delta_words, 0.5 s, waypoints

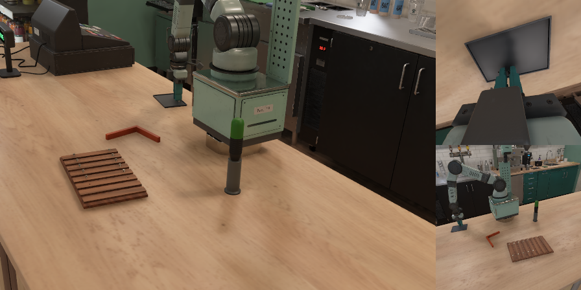R -125 714 2039, 0 100 0, -35 0 94, 10. Camera 736, 2 41 91, 100 -6 0

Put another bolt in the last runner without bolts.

R right 1 down 7 tipaway 0 close 10
